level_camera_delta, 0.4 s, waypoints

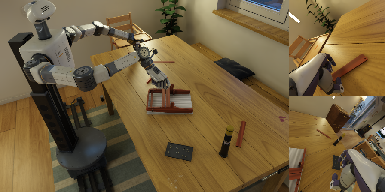R 39 746 983, 0 100 -1, 80 0 -59, 24, tips 17 19 106, 17 74 107, 7 43 75, -10 40 66, -21 39 59. L -136 1016 1952, 0 100 0, -32 0 -95, 24, tips 16 -20 106, 16 -74 107, 6 -43 74, -10 -40 66, -22 -40 59. Base. Camera 1037, -4 63 78, 100 7 0

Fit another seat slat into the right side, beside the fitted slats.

R500500500t500500500m500500500r500500500l500501499 L499528501500499500499t500500500i499500500m500500500r500500500l500500500 B500500500
